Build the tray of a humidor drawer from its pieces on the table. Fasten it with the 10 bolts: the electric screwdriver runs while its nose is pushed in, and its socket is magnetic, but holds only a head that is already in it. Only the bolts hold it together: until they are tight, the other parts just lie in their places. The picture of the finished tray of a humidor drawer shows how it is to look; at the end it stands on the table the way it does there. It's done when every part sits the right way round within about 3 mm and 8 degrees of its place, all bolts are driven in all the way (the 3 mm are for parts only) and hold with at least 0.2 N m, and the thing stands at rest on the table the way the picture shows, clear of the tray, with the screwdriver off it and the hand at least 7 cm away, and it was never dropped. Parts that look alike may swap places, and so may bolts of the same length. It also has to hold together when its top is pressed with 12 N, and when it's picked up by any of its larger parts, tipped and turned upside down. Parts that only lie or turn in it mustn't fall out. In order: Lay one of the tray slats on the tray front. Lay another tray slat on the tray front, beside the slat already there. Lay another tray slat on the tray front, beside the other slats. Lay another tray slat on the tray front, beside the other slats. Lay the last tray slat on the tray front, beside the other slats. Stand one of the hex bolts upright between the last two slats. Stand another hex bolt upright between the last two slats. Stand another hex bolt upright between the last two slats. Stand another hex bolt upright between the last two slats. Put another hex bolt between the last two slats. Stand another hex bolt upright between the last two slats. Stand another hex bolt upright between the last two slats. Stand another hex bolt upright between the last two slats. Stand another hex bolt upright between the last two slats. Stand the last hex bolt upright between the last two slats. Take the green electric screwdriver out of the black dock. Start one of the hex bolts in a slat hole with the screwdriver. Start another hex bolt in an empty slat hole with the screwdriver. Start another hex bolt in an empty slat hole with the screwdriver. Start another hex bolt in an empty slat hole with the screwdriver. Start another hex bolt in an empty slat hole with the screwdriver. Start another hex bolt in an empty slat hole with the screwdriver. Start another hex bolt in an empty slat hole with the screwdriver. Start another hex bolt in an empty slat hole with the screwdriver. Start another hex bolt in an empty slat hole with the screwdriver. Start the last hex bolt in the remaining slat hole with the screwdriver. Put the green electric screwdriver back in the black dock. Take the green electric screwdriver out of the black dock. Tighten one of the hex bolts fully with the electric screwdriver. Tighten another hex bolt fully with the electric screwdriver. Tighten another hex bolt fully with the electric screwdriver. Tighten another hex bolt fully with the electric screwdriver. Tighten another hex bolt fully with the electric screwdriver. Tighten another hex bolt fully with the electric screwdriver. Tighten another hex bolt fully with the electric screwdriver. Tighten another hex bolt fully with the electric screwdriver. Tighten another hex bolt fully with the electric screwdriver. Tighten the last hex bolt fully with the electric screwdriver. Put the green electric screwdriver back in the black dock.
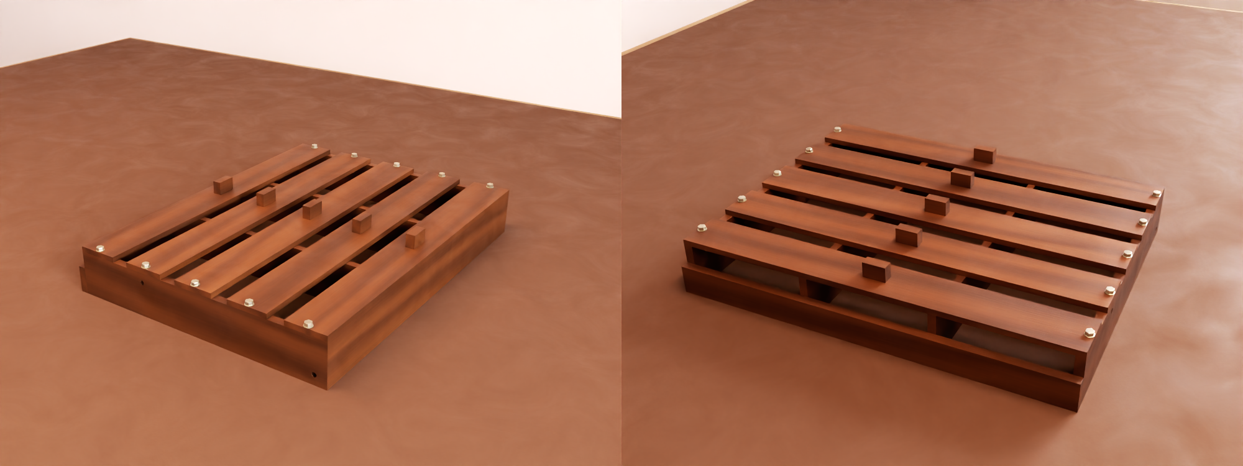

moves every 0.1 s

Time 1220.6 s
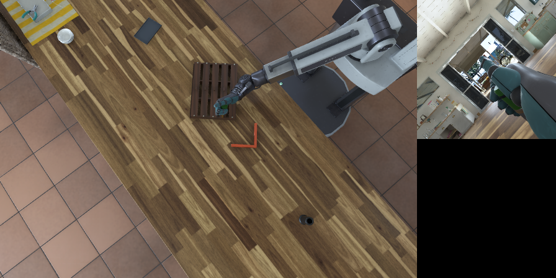C578 R511801341495493400401485506000t566595579i521537576m505533574r489533574l472539574e563803394

hold
hold
R499504500
hold
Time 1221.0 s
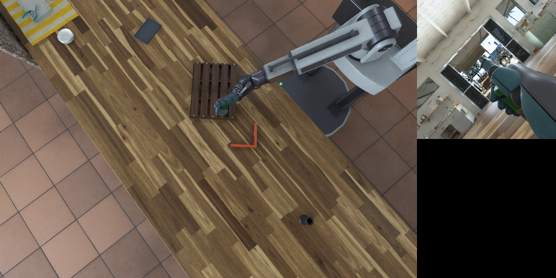C578 R512801341495493400401485506000t566595579i521537576m505533574r489533574l472539574e563804394

hold
hold
hold
hold
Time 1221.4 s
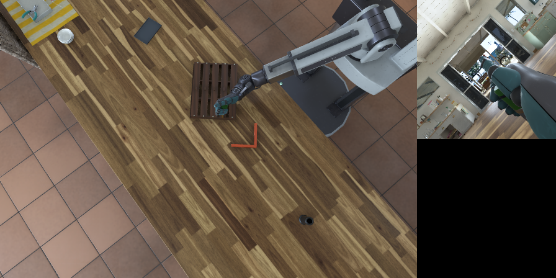C578 R512802341495493400401485506000t566595579i521537576m505533574r489533574l472539574e563804394

hold
Rm500501492
hold
R499504500
hold
